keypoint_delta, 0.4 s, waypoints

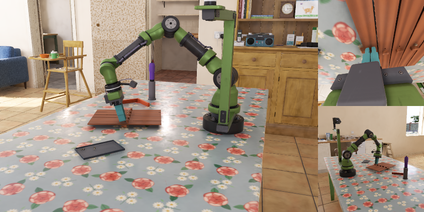R -154 387 1214, 24 97 0, -1 0 100, 6. Camera 426, 0 27 96, 100 0 0

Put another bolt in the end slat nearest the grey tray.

R499505500500500504500500495
